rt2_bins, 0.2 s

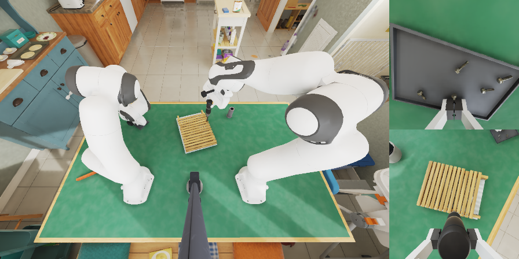R 464 -97 1028, -23 40 -89, 87 50 1, 36. L 471 469 776, 0 1 -100, -31 -95 0, 2. Head 0 60. Camera -93 0 1656, 50 0 -87, 0 -100 0

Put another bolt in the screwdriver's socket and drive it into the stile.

0 127 128 128 128 128 128 171 128 128 131 128 128 128 255 128 128
